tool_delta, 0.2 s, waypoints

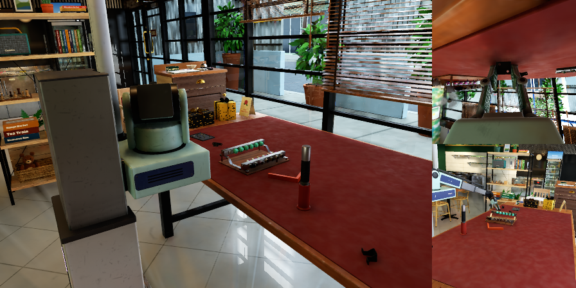R -169 571 1710, 72 69 10, -13 0 99, 27. Base. Camera 593, -1 31 95, 100 4 0

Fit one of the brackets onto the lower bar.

R500500500500500500474
